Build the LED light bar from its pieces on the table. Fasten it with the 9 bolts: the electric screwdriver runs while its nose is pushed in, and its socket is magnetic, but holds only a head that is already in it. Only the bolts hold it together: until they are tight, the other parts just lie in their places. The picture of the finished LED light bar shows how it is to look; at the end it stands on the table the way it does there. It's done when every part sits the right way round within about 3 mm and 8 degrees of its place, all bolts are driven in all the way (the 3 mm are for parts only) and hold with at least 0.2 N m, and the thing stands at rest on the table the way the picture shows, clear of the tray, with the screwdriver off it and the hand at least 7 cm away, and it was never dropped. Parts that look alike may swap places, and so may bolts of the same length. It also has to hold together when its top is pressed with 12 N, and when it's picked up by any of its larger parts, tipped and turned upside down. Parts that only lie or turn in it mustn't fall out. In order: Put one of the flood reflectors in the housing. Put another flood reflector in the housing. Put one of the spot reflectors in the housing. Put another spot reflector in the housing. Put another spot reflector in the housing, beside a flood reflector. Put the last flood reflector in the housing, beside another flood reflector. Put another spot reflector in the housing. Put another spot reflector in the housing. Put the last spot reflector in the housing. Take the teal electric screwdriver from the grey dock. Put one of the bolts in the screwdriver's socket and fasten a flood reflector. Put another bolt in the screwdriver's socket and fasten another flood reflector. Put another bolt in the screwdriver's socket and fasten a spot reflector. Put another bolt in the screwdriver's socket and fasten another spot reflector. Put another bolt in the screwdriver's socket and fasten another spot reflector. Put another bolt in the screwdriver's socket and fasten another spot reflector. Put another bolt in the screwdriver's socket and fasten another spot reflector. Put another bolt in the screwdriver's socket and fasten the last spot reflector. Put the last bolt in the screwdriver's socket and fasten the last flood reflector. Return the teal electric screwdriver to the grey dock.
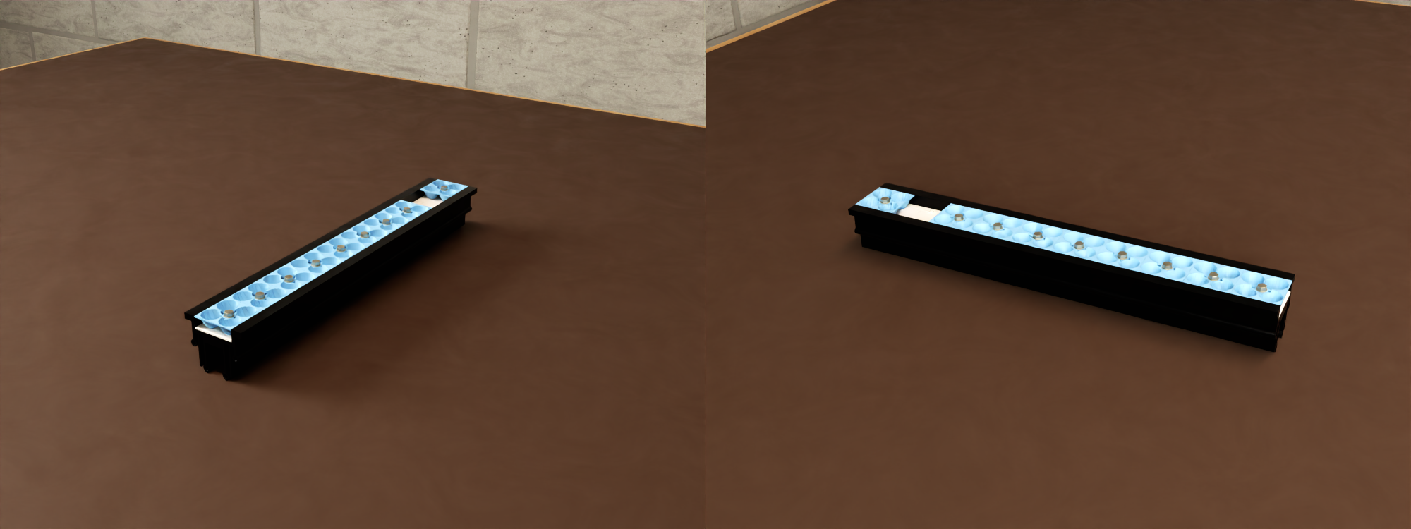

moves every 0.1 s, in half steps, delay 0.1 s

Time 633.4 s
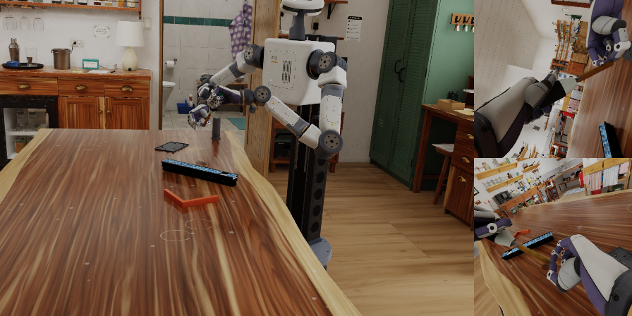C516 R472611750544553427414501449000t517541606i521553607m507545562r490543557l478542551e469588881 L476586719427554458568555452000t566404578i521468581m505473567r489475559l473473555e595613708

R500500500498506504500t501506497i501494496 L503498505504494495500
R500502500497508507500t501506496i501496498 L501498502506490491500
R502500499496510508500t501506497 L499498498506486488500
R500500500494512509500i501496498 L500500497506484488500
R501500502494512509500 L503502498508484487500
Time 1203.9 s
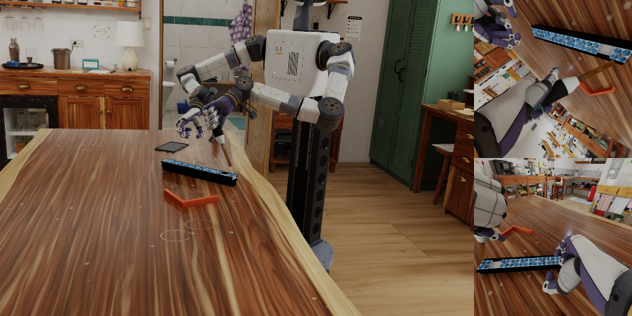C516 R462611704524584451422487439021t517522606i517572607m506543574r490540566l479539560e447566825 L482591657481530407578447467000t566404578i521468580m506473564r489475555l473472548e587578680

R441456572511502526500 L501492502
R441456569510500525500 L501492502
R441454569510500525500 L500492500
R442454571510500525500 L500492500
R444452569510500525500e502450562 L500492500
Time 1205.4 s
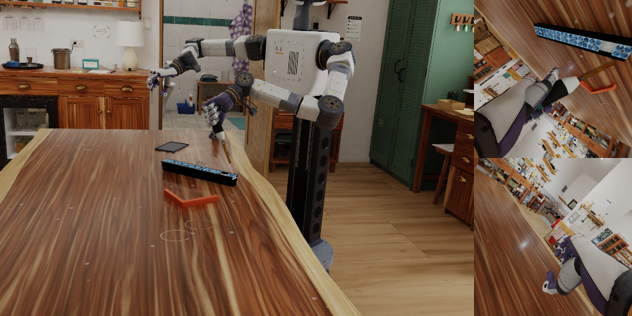C516 R418579757464589474440456433021t517522606i517572607m506543574r490540566l479539560e453537869 L483588657481530407578447467000t566404578i521468580m506473564r489475555l473472548e587576680

R484492516
hold
R500500500501500502500
hold
hold
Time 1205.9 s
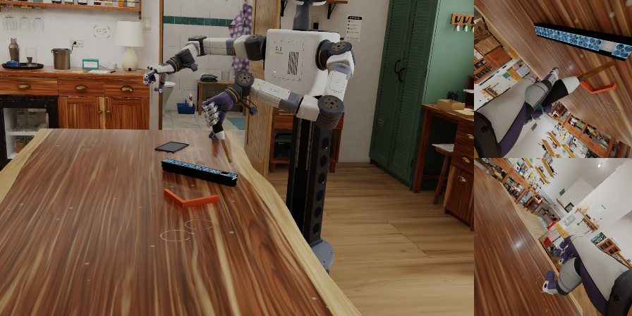C516 R413576762458588476442454432021t517522606i517572607m506543574r490540566l479539560e455535873 L483588657481530407578447467000t566404578i521468580m506473564r489475555l473472548e587576680

hold
B500500498
B502503489
B506508473
B510513455
B512517441
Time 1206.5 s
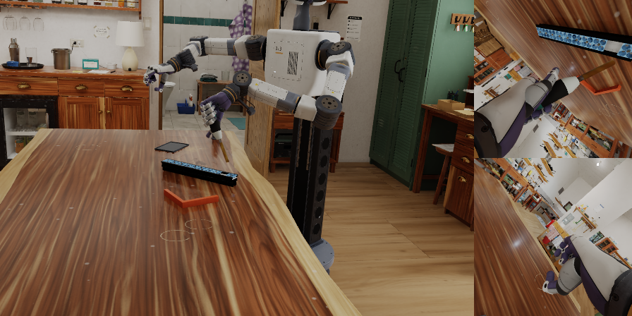C516 R413576766457588477440454434021t517522606i517572607m506543574r490540566l479539560e458535875 L478588659478530407577447465000t566404578i521468580m506473564r489475555l473472548e583576678

B513519434
B512520433
B510519439
B507516450
B504511466
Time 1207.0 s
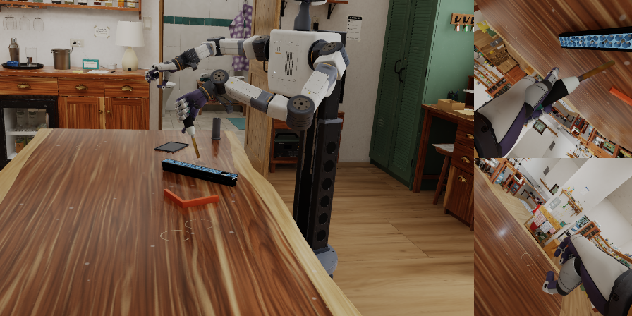C516 R412576795453588488426454451021t517522606i517572607m506543574r490540566l479539560e484535891 L449588675456530415566447447000t566404578i521468580m506473564r489475555l473472548e554576668

B502505483
B502503488
B503507477
B504514459
B506520444
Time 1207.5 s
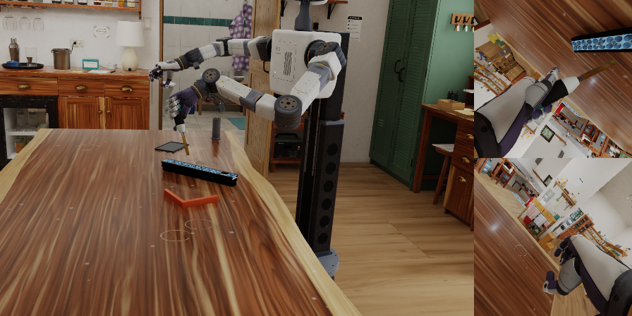C516 R413576803453588492423454456021t517522606i517572607m506543574r490540566l479539560e490535894 L442588681450530419562447442000t566404578i521468580m506473564r489475555l473472548e548576667

B507524435
B506525433
R500500500 B504522438
B502518449
B501512465
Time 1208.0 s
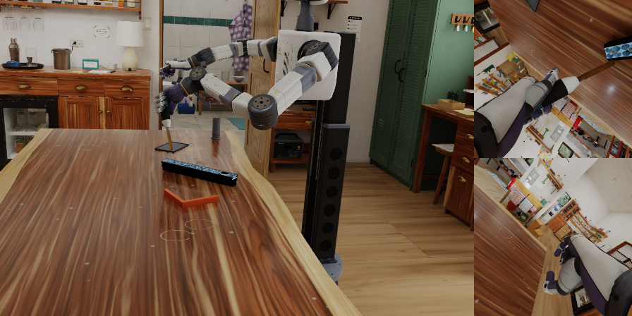C516 R424576828452588502415454474021t517522606i517572607m506543574r490540566l479539560e519535899 L425588702434530431548447430000t566404578i521468580m506473564r489475555l473472548e525576666

B501506483
B500504489
B500508478
B500515459
B500521443
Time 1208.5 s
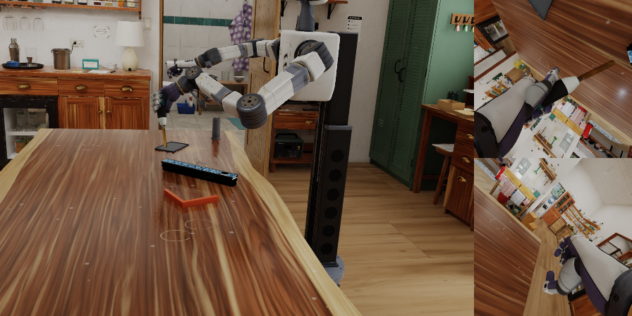C516 R432576839453588508413454483021t517522606i517572607m506543574r490540566l479539560e537535900 L420588714427530439540447425000t566404578i521468580m506473564r489475555l473472548e514576668

B499524436
B498525433
B497522439
B496518448
B497513464
